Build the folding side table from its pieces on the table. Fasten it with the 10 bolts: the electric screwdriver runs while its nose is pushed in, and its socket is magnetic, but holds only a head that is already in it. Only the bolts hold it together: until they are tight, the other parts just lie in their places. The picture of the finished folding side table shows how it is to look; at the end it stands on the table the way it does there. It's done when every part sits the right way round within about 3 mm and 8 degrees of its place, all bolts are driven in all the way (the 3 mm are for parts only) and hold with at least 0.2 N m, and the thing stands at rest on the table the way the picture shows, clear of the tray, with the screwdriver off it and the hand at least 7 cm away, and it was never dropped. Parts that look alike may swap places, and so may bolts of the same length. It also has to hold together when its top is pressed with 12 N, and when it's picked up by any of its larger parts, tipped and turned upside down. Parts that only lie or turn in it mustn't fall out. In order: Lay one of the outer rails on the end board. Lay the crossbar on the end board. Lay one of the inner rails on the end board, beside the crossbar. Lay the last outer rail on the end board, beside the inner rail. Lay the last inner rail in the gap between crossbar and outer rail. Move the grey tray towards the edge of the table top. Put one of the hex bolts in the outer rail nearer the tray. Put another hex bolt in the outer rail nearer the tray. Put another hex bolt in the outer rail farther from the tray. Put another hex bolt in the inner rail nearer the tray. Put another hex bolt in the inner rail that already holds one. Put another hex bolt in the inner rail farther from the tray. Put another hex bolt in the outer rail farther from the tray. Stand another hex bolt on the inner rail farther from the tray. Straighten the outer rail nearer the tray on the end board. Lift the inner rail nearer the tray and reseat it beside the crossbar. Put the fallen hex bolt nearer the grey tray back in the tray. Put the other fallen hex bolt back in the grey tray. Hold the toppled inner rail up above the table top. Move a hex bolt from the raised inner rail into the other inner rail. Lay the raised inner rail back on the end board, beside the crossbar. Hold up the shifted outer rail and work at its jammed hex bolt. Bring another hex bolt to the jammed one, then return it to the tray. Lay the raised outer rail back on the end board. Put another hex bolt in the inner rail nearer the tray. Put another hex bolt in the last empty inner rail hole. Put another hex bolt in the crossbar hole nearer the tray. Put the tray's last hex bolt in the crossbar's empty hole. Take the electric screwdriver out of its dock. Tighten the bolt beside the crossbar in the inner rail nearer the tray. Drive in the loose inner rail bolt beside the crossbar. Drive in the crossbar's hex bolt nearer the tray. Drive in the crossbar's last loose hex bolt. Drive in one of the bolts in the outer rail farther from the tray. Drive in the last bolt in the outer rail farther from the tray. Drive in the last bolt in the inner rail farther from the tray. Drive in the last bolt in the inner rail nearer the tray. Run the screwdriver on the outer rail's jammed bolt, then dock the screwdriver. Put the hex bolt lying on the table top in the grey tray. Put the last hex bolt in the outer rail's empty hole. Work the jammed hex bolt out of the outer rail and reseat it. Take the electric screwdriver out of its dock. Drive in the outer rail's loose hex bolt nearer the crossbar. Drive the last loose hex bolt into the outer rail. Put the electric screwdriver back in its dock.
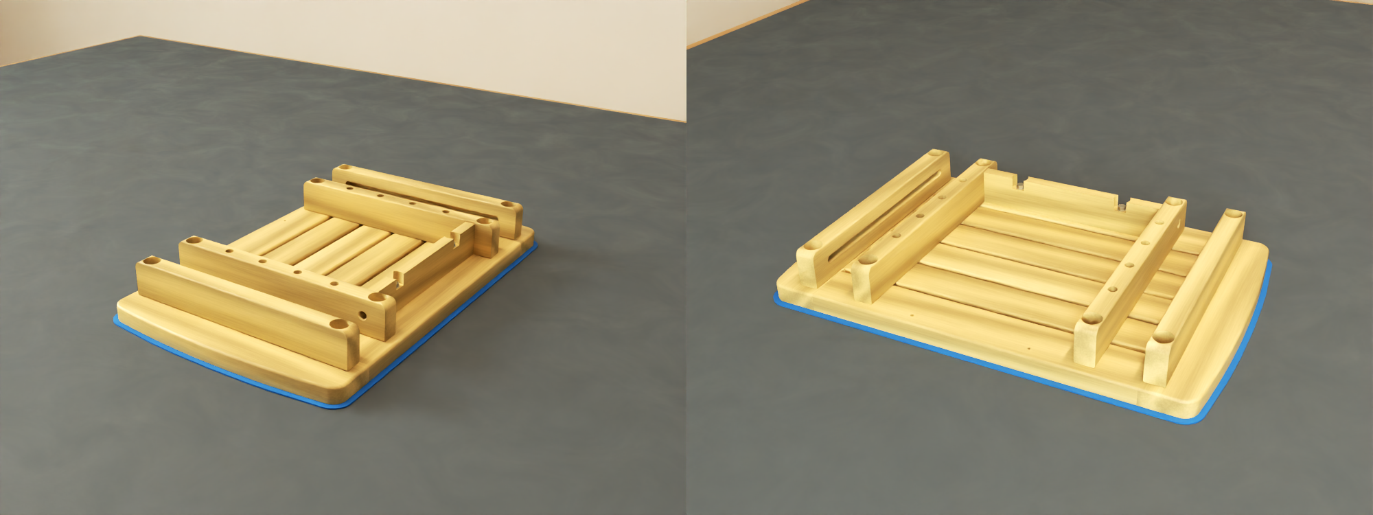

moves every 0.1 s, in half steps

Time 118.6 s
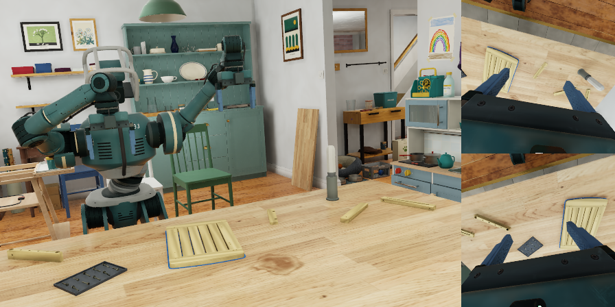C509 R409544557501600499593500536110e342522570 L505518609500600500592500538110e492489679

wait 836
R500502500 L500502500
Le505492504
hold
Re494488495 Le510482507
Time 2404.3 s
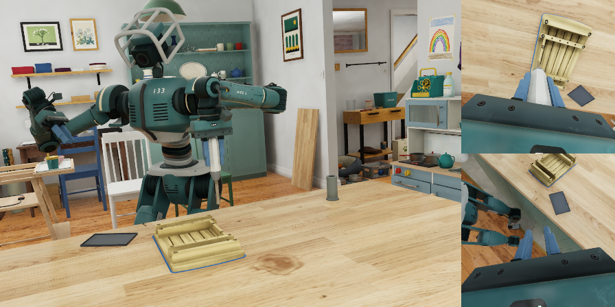C509 R355536612558577474476486404024e303540682 L485553543500600500405500468030e537512596

L474524578500532500500
L476542567502526501500
L481556551502518501500
L488552529
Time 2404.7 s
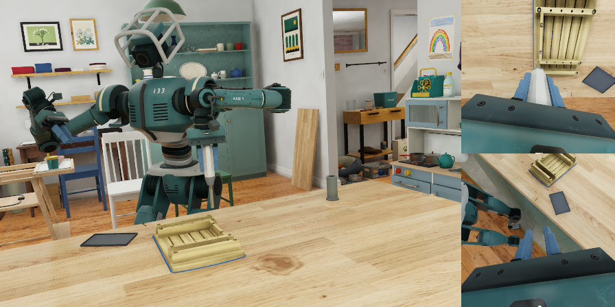C509 R355536612558577474476486404024e303540682 L480562557500600500401500486030e541513601

L495538514
L499518504500502500500
L500506500
L500498500500500500500
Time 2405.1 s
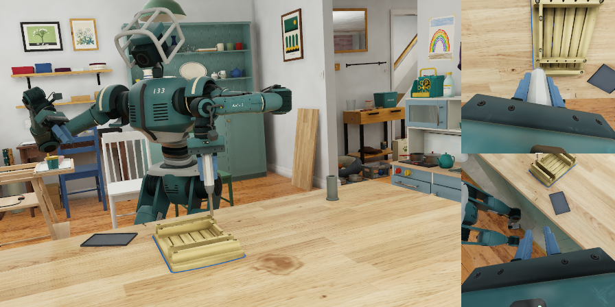C509 R355536612558577474476486404024e303540682 L479567559500600500401500488030e541514602

hold
hold
L500498500
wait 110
L500500500
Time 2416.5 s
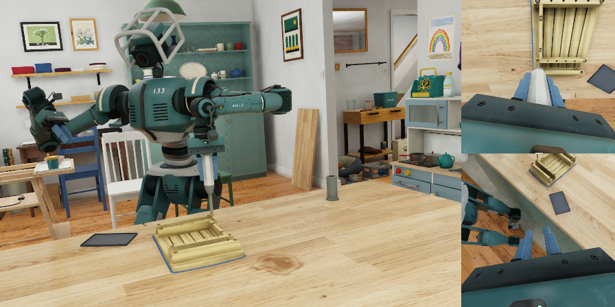C509 R355536612558577474476486404024e303540682 L479567559500600500401500488030e541514601

L502504501
L502510501502500501500
L500512500
L500512500
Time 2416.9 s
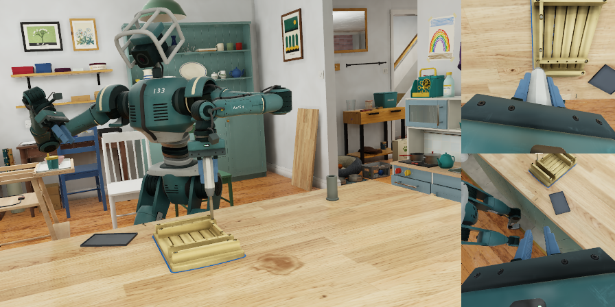C509 R355536612558577474476486404024e303540682 L479570559499600501401500488030e541514602

L500510500
L500510500
L500512500
hold
